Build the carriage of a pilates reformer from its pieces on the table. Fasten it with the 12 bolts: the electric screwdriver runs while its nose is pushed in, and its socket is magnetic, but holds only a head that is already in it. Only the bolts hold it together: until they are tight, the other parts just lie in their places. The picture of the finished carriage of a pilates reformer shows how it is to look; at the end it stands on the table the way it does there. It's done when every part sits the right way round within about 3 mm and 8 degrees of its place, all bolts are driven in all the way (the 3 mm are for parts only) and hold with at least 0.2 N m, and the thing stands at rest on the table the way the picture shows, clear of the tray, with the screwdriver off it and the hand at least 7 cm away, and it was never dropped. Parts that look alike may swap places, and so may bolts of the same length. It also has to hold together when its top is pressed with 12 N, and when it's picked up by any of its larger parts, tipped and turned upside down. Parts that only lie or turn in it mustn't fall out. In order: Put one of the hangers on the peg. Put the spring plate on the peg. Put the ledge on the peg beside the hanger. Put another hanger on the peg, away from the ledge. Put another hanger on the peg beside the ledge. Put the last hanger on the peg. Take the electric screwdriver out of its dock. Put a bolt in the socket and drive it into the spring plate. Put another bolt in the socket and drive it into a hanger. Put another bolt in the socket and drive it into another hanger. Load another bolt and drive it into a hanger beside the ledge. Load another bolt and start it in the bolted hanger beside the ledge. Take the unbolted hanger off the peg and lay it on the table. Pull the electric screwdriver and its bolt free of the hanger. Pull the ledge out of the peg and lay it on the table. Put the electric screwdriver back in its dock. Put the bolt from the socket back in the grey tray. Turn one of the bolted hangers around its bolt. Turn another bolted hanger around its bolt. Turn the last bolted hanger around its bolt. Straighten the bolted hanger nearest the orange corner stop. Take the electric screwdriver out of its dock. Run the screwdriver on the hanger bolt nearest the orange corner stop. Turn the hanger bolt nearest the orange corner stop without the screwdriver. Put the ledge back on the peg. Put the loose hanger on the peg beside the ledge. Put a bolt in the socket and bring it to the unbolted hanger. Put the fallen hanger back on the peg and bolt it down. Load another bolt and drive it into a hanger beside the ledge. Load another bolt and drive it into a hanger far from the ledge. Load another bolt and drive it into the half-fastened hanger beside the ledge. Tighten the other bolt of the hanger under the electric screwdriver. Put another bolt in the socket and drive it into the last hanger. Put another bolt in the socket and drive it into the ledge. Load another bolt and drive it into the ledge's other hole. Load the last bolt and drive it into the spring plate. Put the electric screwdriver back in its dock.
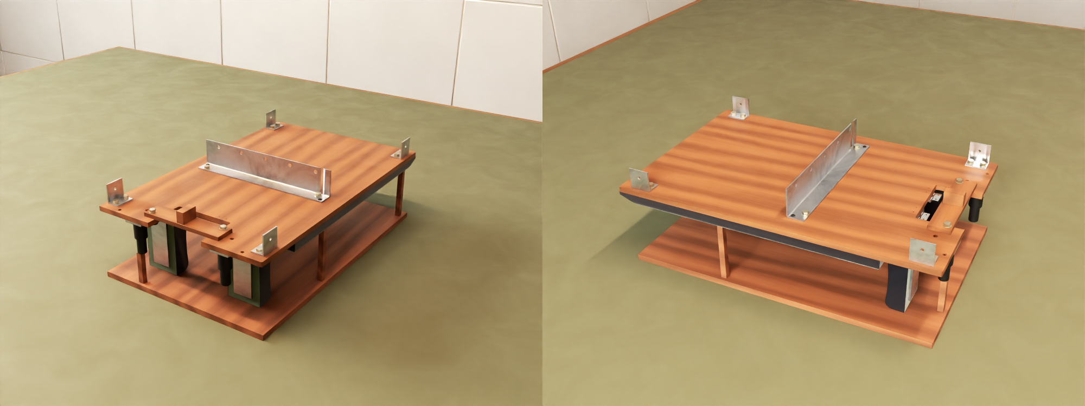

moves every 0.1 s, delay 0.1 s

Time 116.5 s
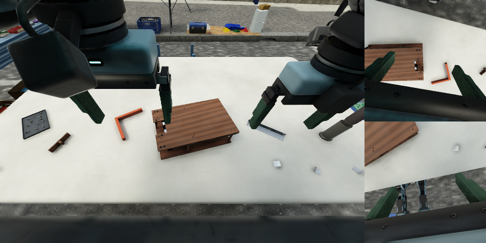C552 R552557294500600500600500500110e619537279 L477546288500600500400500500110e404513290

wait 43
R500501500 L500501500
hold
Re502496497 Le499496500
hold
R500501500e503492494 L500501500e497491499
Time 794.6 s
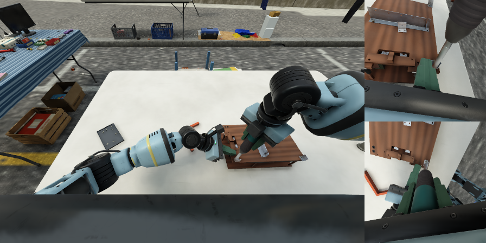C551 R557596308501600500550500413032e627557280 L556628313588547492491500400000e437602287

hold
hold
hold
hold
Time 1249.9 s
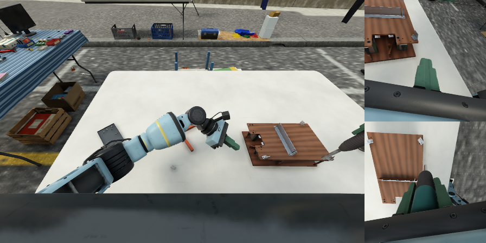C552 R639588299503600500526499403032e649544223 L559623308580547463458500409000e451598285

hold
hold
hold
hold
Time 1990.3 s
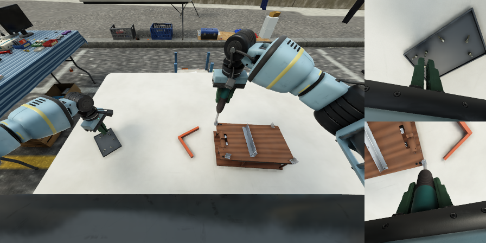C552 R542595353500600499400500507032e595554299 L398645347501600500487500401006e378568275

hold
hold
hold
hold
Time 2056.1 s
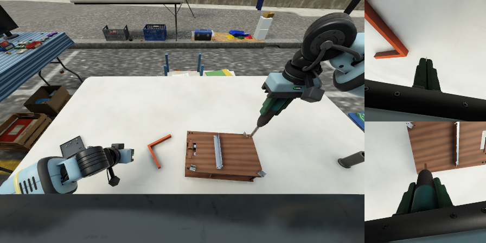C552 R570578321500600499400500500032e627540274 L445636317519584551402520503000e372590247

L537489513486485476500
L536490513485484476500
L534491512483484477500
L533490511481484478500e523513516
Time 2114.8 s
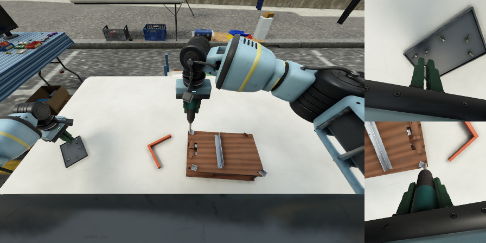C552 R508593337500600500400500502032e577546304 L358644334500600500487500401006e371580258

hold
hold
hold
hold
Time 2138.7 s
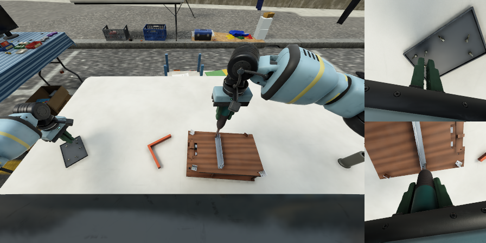C552 R538595331501600501400501500032e605548294 L358644334500600500487500401006e371581258

hold
hold
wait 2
R500499501
R500496501
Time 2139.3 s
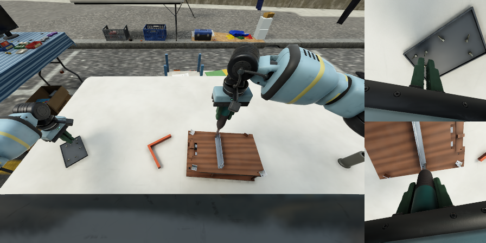C552 R538595331501600501400501500032e605548294 L358644334500600500487500401006e371581258

R500496501
R500496500
R500496500
hold
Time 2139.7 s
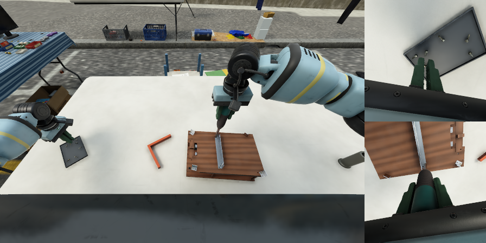C552 R538594331501600501400501500032e605548293 L358644333500600500487500401006e371580258

hold
hold
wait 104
L500501500
L500502500
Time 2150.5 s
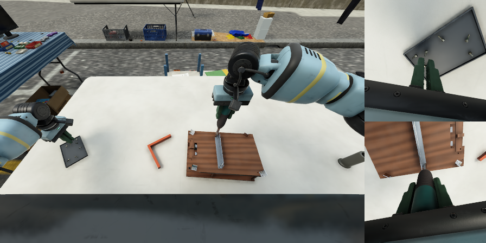C552 R538594331501600501400501500032e605548294 L358644334500600500487500401006e371581258

L500504500
L500505500
L500506500
L500506500
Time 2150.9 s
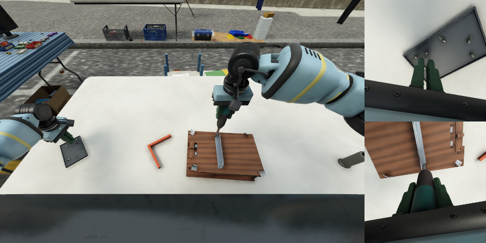C552 R538594331501600501400501500032e605548294 L358647334500600500487500401006e372581258

L500506499
L500505500
L499505500
L500505500
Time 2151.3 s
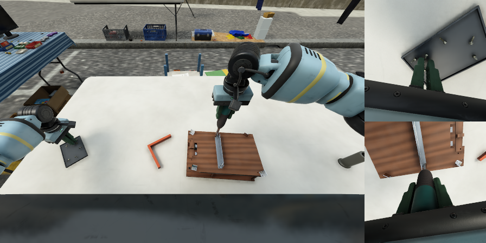C552 R538594331501600501400501500032e605548294 L358649334500600500487500401006e372582259

L500504500
L500502500
L500501500
L500501500
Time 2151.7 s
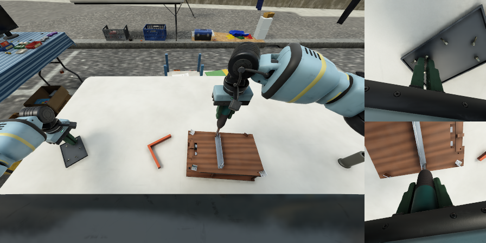C552 R538594331501600501400501500032e605548294 L358650334500600500487500401006e373582259

L500502499
hold
L500501500
L500502500
hold
L500500500
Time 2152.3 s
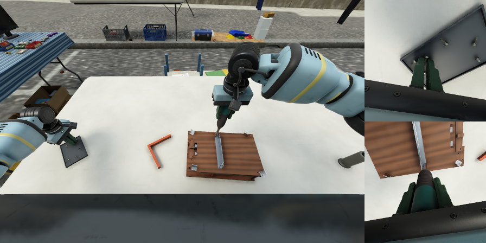C552 R538594331501600501400501500032e605548294 L358650334500600500487500401006e373583259

hold
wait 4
L500500500500500500497
hold
hold
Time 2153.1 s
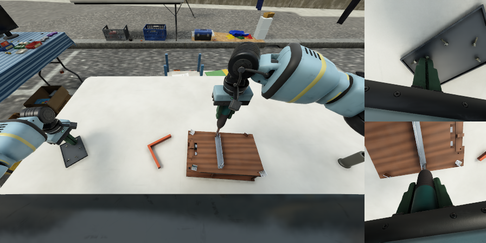C552 R538594331501600501400501500032e605548294 L358650334500600500487500401002e373583259

hold
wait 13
R500498500 L500499500
R500495500 L500495499
R500491500 L501490499
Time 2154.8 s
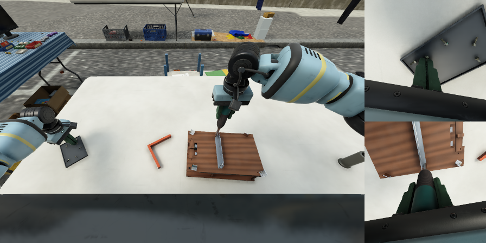C552 R538594331501600501400501500032e605548294 L358650334500600500487500401002e373582259

R500487499 L508485496498501498500
R500485499 L518482493495503495500
R499486500 L530484487491506490500
R497488498500499500500 L539490483488509486500
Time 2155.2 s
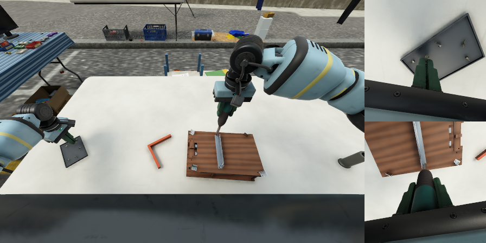C552 R538588331501600501400501500032e605545294 L366643330508599493482494402002e372581258

R491488491500494500500 L543494480486510482500
R484488484500487500500 L543494480485511479500
R476490478500480500500 L543493480484512477500e511502516
R472493474500475500500 L543493481484512476500e509496517
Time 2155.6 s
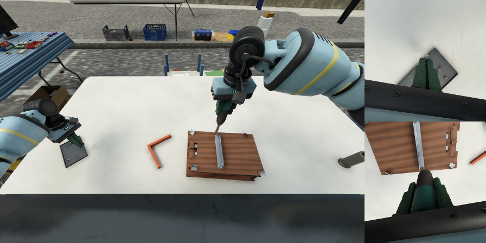C552 R533584326501600501401501487032e601543296 L381640323529592472466483408002e375583263

R472495473500471500500 L541492481485511475500e509495517
R472495474499468500500e483488508 L540491482486510474500e511496517
R474496475499467500500e483484507 L540491482487508474500e512499515
R475496477500467500500 L540491482487507474500e511499514
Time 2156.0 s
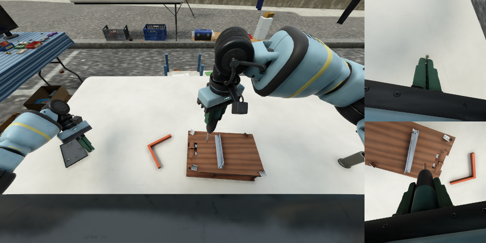C552 R520582314501600501420501440032e594539299 L401636314555564446443482420002e379581269

R475496477500467500500 L540490482488507474500e509497513
R475496477500467500500 L541489483489506474500e508498512
R475495477500467500500 L542489483491504475500e509502507
R476495477499467500500 L544491482492502478500e507507501
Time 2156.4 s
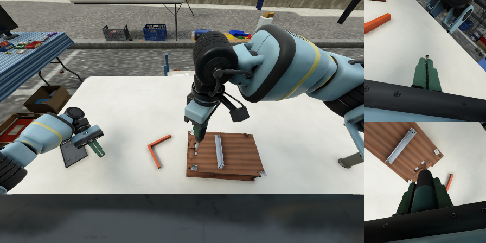C552 R510581305501600501453501412032e585538303 L417632307566535434432492427002e383581274

R476495476499467500500 L545492481494501485500
R475497476499467500500 L546494480496501491500
R474496476500468500500e471493504 L547494481
R473496475500468500500e471482502 L548495481
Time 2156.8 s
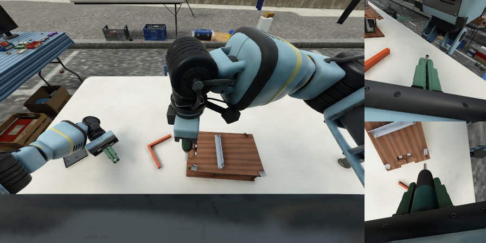C552 R500580295501600500501500400032e573537305 L436629299570516430429501429002e383585270

R472496473500470500500 L547495481
R472496473500473500500 L547497480e500506496
R475499477499479500500 L548497481
R481503482499486500500 L548496482
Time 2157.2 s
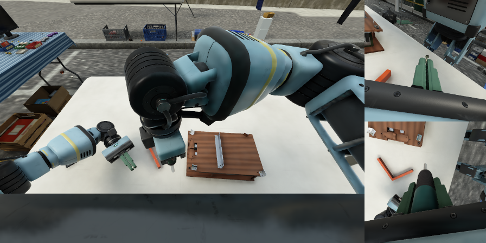C552 R488579284501600501542500409032e559534306 L457628291570515430429501430002e383588269

R489505489500493501500 L547496482
R496505496 L544497481
R499504499500500500500 L536499482e508507502
R500503500e500498500 L527500484
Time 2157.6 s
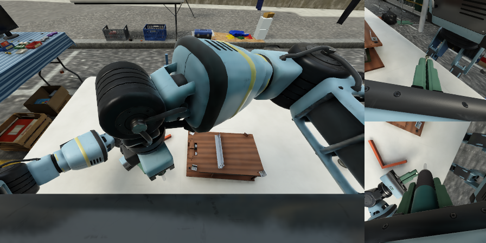C552 R484581280500600501550500414032e555535305 L476626283570515430429500429002e388592269

L516501490
L509501494
L504501497
L502501498
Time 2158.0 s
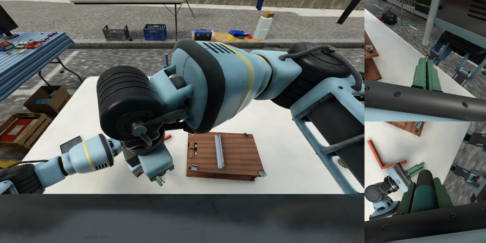C552 R484582280501600501550500414032e555534305 L482626278570516430429500429002e389593269

hold
hold
L500500500
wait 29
R499499499
R498500498
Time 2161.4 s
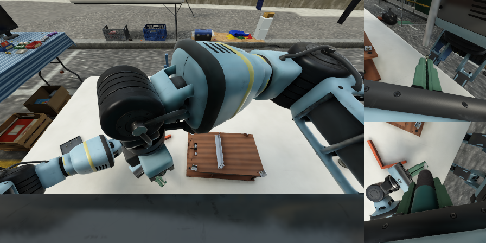C552 R483582280501600501550500414032e555534305 L483627278570516430429501429002e389593269

R497503497
R496507496
R497509496
R499506498
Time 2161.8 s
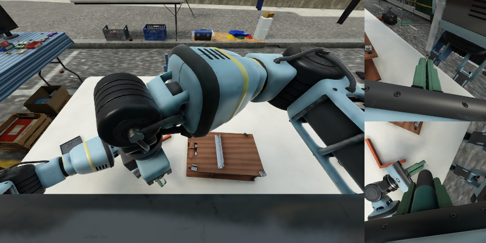C552 R482585278501600501550500414032e553536305 L483627278570516430429501429002e389593269

R500503500 L500499500
hold
R500501500
R500501500
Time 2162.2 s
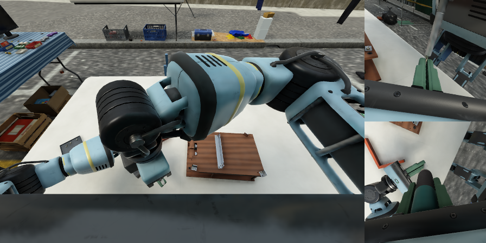C552 R482586278501600501550500414032e553537305 L483626278570516430429501429002e389593269

R500502500
R500504500
R500506500
R500508500
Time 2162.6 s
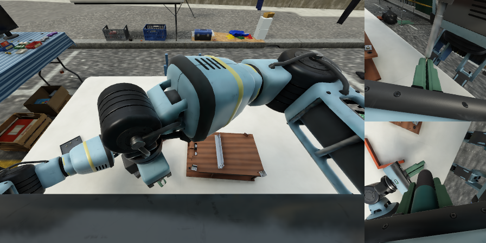C552 R482587278501600500550500414032e553537305 L482627278570516430429500429002e389593269

R500508500
R500506500
L501498500499500498505
L501498500497500497500
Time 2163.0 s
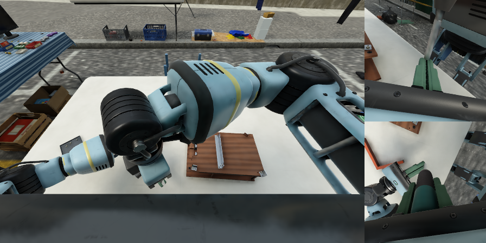C552 R482589278501600500550500414032e553538305 L483627278570516430429501429002e389593269

L501498500496500496500
L501498500494500494500
R500504500 L501498499493499493500
R501503500 L501498499494499494500
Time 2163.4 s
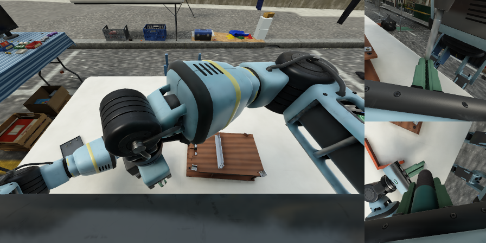C552 R482589278501600501551500414032e553538305 L483627278571504430429501429003e391596268

R501500500 L501497500496500496500
R500497500
R500497500
R500499499 L500499499499499499500
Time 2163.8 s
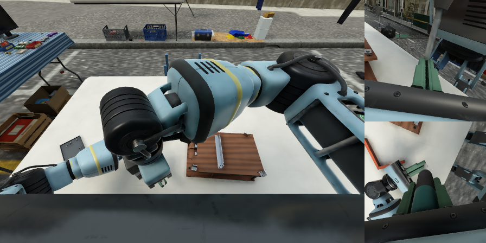C552 R482588278501600501550500414033e553538305 L483626278571500429429501429002e392597268

hold
L500500500
hold
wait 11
L500500500500500500515
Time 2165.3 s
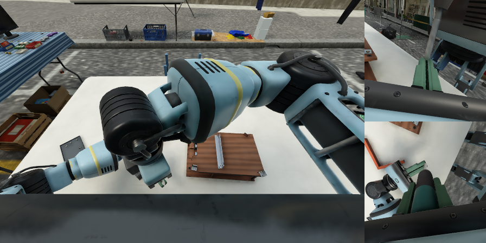C552 R482588278501600501550500414033e553538305 L483626278571500430430501429002e392597267

L500500500500500500507
hold
hold
R500498500 L499500501
R500494500 L496500504
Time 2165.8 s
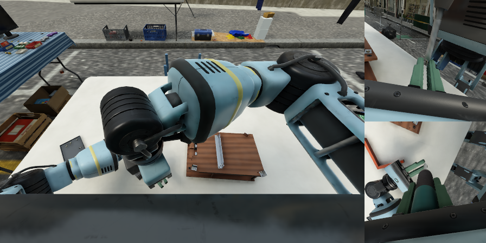C552 R482588278501600501550500414033e554538305 L483626278571500430430501429008e392597267

R501488502 L491500508501500500503
R504482507 L483500512504500499500
R508480516 L474501515509501498500
R515485529 L465503516516501497500
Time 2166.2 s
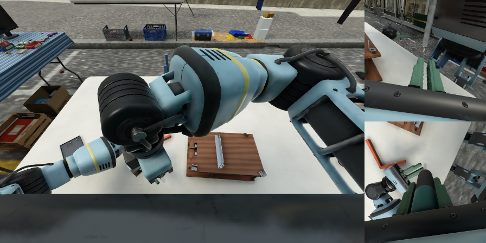C552 R484582282501600501550500414033e556535305 L476626283571503430430507429008e390595268

R520493540 L460505515522502495500
R524497545 L458506513527504494500e478482496
R525499546 L459506511529505494500
R525500546 L461506510530507494500
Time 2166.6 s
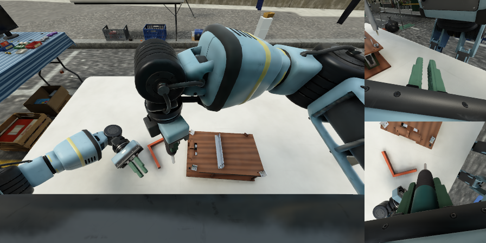C552 R494580300501600500550500414033e569535305 L458629289569524432428537441011e381588266

R524500547 L462505510530509494500
R523501547 L463505511530511494500
R523501546 L464505511530513494500
R523501544 L464505511530514495500
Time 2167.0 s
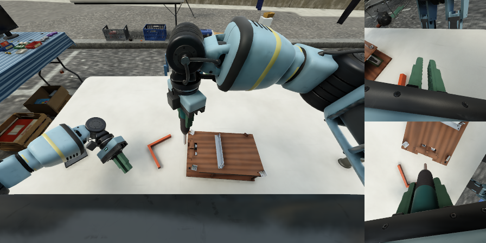C552 R505581322501600500550500414033e578537304 L440631294561550439427566481011e374582262

R521502541 L464505510530515496500e485482491
R518506534 L464505509529517497500
R513508525 L464504510528519498500
R506509512 L465505510526521498500
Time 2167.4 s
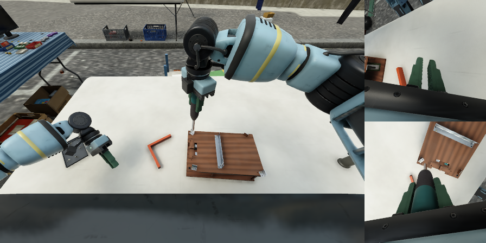C552 R512584335501600500550500414033e581539304 L427634298551570449430568523011e368575258

R501506503 L464503511526522499500
R499503500 L464503511525523501500
R499501499 L463503511524524502500
L463503511522525502500
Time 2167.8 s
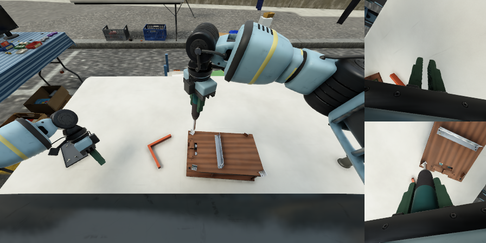C552 R512586336501600500550500414033e581540304 L409635304534588466449548572011e363569253

L461503511521525504500
R500499500 L461502511520526505500
L460502512518526506500
L458502513517526507500
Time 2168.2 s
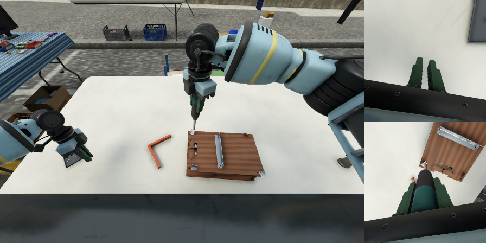C552 R512586336501600500550500414033e581540304 L392636309517597482479521596011e359564248

L457502513515525508500
L456503513513524508500
L459507512511520508500
L468514509507514506500
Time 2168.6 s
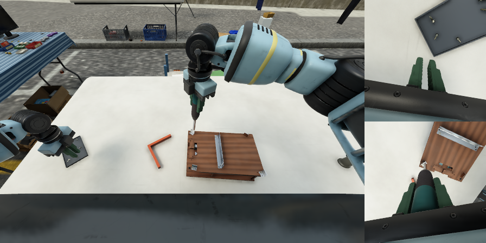C552 R512586336501600500550500414033e581540304 L376638314504600496508504600011e357560243

L479518505504509504500
L490515503
L497509501e500500502
L500505500
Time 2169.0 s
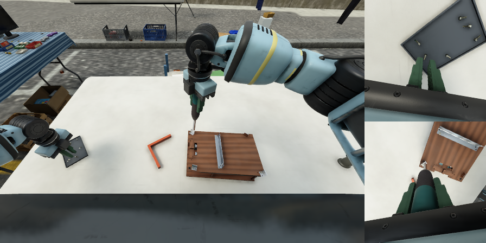C552 R512586336501600500550500414033e581540304 L371644315500600499516501599011e358562244

L500502500
hold
hold
hold
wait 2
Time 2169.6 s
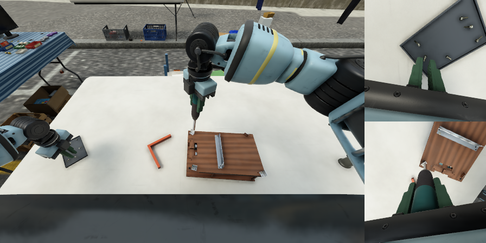C552 R512586335501600500550500414033e581540304 L371644315500600499515501599011e358561244

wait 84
R499499499
R497499498
R497501498
R499504499
R500506500
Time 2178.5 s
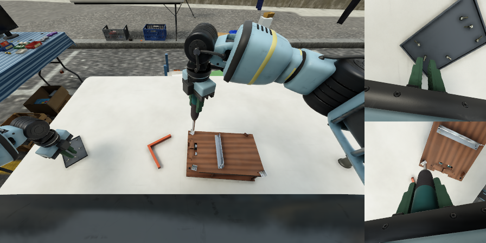C552 R511587335501600500550500414033e580540304 L370644315500600499515501599011e358561244

R500506500
R500507500
R500507500
R500506500
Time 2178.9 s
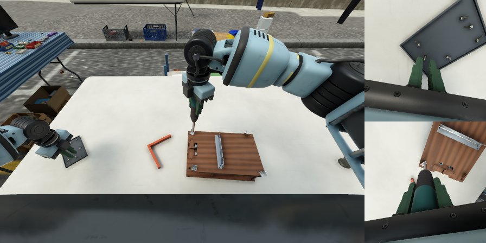C552 R511590335501600500550500414033e581542304 L370644315500600499515501599011e357561244

R500504500
R501502501
R502500502
R502499503
